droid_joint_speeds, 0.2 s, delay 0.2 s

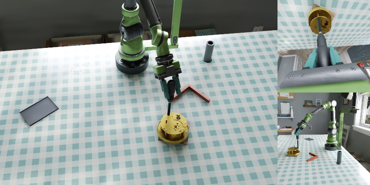R joints -25 -3 -8 125 -8 24 -2, 405 122 975, 59 17 -79, -26 97 2, 39. Camera 1229 -98 1974, -64 7 -76, 11 99 0

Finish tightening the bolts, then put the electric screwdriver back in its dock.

[0.00, -0.02, 0.02, -0.04, -0.05, 0.08, 0.02, 0.69]
